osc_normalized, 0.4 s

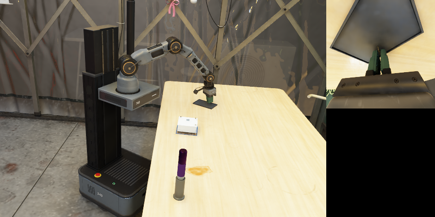R 443 444 782, 10 17 -98, -84 53 1, 6. Base. Camera 1255 -1430 1613, -49 77 -41, 83 56 5

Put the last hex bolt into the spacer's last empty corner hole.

[0.022, -0.262, 0.217, 0.063, 0.183, 0.065, 0.99, 0.000, 0.000, 0.000]
